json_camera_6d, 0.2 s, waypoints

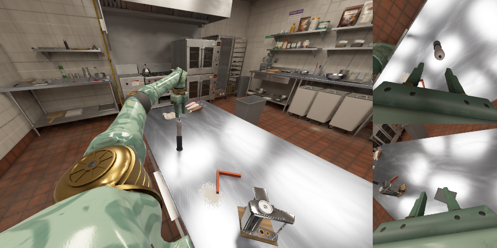R 613 356 -24, 17 21 96, 87 43 -25, 42. L -36 -62 742, 1 87 49, 54 -42 73, 54. Base. Head 62 30. Camera 609, 0 -87 -50
{"right": {"position": [0.613, 0.356, -0.024], "rotation": [0.466, -0.877, 0.113, 0.868, 0.430, -0.249], "gripper": 0.042}, "left": {"position": [-0.036, -0.062, 0.742], "rotation": [-0.839, -0.258, 0.479, 0.544, -0.416, 0.729], "gripper": 0.054}, "base": [0.000, 0.000, 0.000], "head": [1.083, 0.521]}

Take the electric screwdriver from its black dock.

{"right": {"position": [0.614, 0.356, -0.024], "rotation": [0.467, -0.877, 0.113, 0.868, 0.430, -0.248], "gripper": 0.042}, "left": {"position": [-0.046, -0.073, 0.759], "rotation": [-0.840, -0.266, 0.474, 0.543, -0.423, 0.725], "gripper": 0.054}, "base": [0.000, 0.000, 0.000], "head": [1.083, 0.521]}
